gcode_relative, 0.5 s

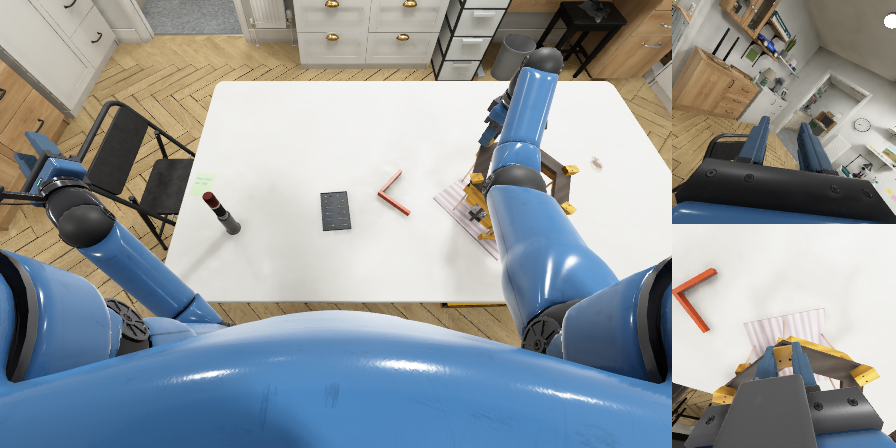R 667 -448 218, 2 1 -100, 58 -81 1, 24. L 451 588 418, 70 71 8, 58 -64 50, 40. Base. Head 0 64. Camera 92 0 826, 44 0 -90, 0 -100 0

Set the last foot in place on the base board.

T1 G91 G1 X-0.4 Y0.0 Z-10.3 A-0.5 B1.2 C0.3 S0.0
